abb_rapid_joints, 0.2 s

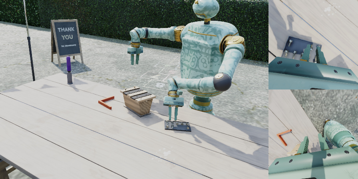R joints 84 66 -74 119 127 -118 -8, 419 -309 236, 0 0 -100, -99 -17 0, 34. L joints 69 33 -97 106 79 -128 3, 460 228 57, 34 50 -80, 85 -52 3, 21. Torso joints 324. Base. Camera 1235 1123 692, -46 -80 -38, -87 48 4
T_ROB_R: MoveAbsJ [84.0,65.9,-73.7,118.5,126.9,-118.4,-8.2], vmax, fine, tool0;
T_ROB_R: g_MoveTo 33.6;
T_ROB_L: MoveAbsJ [68.9,33.3,-97.1,106.0,79.4,-128.2,3.3], vmax, fine, tool0;
T_ROB_L: g_MoveTo 20.6;
Set_torso [324.0];
Set_base [0.0,0.0,0.0];

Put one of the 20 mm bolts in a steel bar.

T_ROB_R: MoveAbsJ [83.9,65.9,-73.7,118.5,126.9,-118.3,-8.3], vmax, fine, tool0;
T_ROB_L: MoveAbsJ [67.8,33.0,-97.9,104.2,77.4,-126.8,0.8], vmax, fine, tool0;
